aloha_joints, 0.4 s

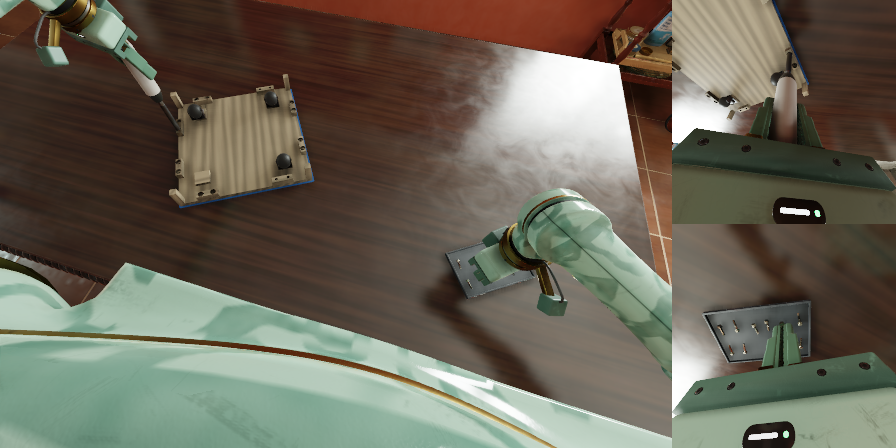R joints 34 42 -52 120 89 -123 61, 366 -202 791, 0 0 -100, -64 77 0, 3. L joints 55 71 -40 79 106 -93 20, 526 538 943, 30 -5 -95, 17 99 0, 30. Torso joints 309. Base. Camera 137 18 1323, 42 13 -90, 29 -96 0
[0.963, 1.235, -0.704, 1.384, 1.847, -1.626, 0.349, 0.27, 0.596, 0.741, -0.903, 2.095, 1.552, -2.141, 1.056, 0.02, 0.309, 0.000, 0.000, 0.000]

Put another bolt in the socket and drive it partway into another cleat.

[0.956, 1.243, -0.704, 1.395, 1.850, -1.621, 0.352, 0.00, 0.595, 0.742, -0.902, 2.095, 1.550, -2.140, 1.055, 0.05, 0.309, 0.000, 0.000, 0.000]
